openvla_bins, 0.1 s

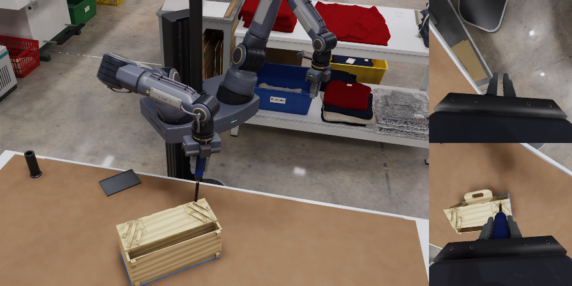R -49 81 1330, -10 80 59, 94 -11 32, 30. L 402 -197 1681, -3 79 61, 67 -44 60, 11. Base. Camera 1186, 2 -79 -62

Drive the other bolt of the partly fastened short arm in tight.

125 128 127 129 132 123 1 128 128 128 128 128 128 26 128 128 128
